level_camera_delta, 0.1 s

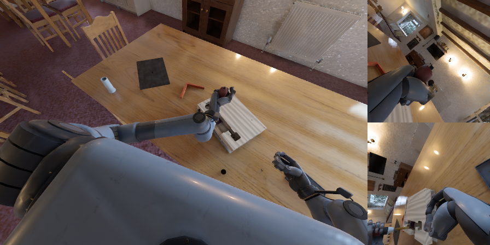R 378 527 122, -75 -1 67, 55 57 62, 0, tips 18 39 107, 24 50 109, 6 43 72, -13 41 64. L 216 417 362, 94 -4 35, 35 4 -94, 0, tips 38 -59 105, 24 -37 70, 6 -36 69, -13 -33 63. Base. Head 21 62. Camera 647, 0 88 47, 100 0 0

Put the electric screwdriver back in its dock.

R500500500t500500500i500500500m500500499r500500500 L500500500500500501500t499497498i496492486m504489491r504489490 B500500500
